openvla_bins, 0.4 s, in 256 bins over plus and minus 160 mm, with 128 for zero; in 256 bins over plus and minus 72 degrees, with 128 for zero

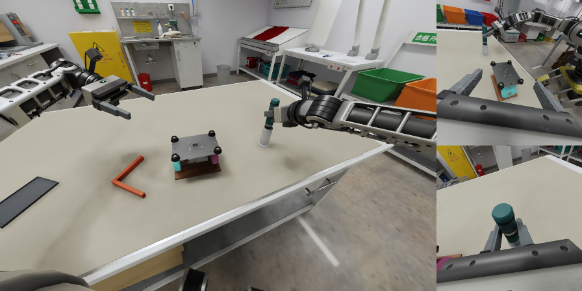R 201 -122 548, -25 -19 95, 96 -19 21, 30. L -234 -122 433, 92 39 7, -22 65 -73, 110. Base. Head 13 42. Camera 428, 0 -75 -67

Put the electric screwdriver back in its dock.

128 128 128 128 128 128 133 128 128 128 128 128 128 255 128 128 128 128 128
